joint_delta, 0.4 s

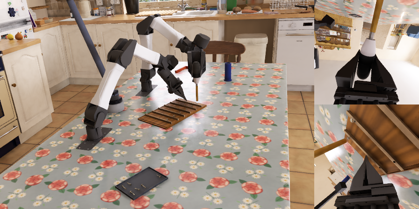R joints 67 39 81 33 113 -53, 344 126 791, 52 23 -82, -75 -34 -57, 0. L joints 8 2 124 -9 21 -26, 412 94 930, 18 -97 -16, 98 18 0, 36. Camera 767 -1321 1389, -34 86 -38, 94 34 -7

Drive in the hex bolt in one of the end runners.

L504505513478503504497
